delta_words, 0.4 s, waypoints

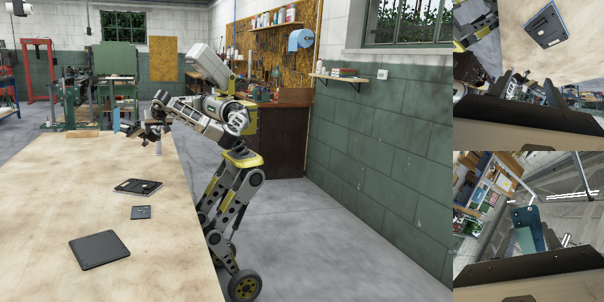R -518 350 1644, -68 -38 -62, 71 -55 -44, 52. L -292 328 1428, -24 72 65, -94 -1 -34, 66. Base. Camera 1395, 1 28 96, 100 -2 0

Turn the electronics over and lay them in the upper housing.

R right 93 down 9 near 91 tipnear 3 ccw 22 tipleft 15 close 10 L right 2 up 20 away 9 tipaway 7 ccw 3 tipleft 2 B500500500
